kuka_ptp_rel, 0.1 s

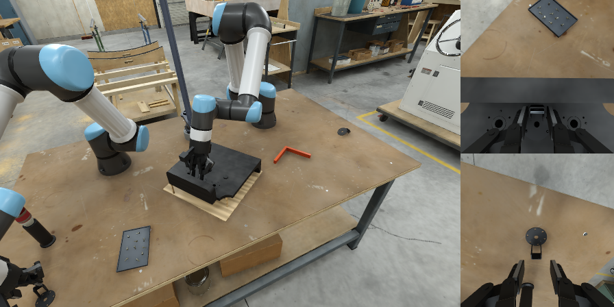R joints -30 28 92 107 103 136, 609 -641 92, -30 -8 -95, 26 -97 0, 40. L joints 40 20 109 149 84 -15, 435 -103 119, 18 -29 -94, -83 -56 2, 31. Camera 1076 -218 724, -72 29 -63, 41 91 -5

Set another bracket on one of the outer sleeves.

L: GRIP(38.3)
